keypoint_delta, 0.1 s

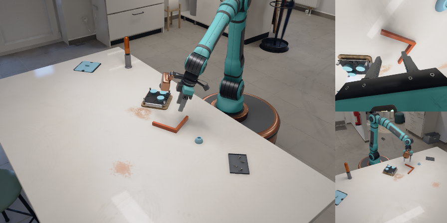R 60 834 1268, -29 96 -2, 8 1 -100, 56. Base. Camera 1691, 0 57 82, 100 0 0

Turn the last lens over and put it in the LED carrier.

R549512455464488487476487489 B500500500
